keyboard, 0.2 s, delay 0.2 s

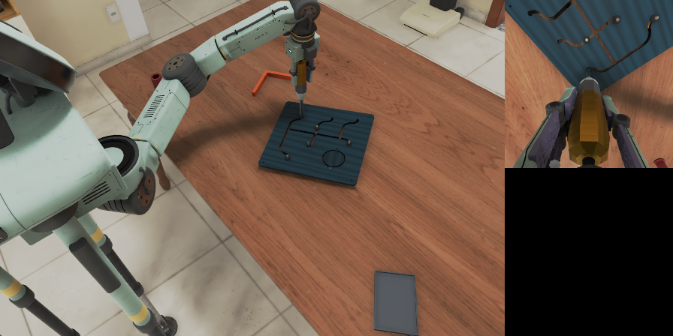R 56 826 1052, -6 99 9, -84 0 -54, 33. Base. Camera 1014, -8 76 65, 99 11 0

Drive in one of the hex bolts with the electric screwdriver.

> w1 x33
